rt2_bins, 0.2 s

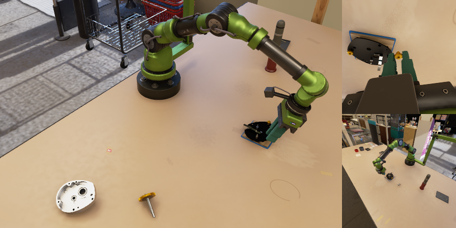R 493 -26 67, -30 -17 -94, 49 -87 0, 14. Camera 749 -820 841, -48 57 -66, 77 64 0

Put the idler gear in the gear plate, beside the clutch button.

0 123 137 129 128 128 187 255
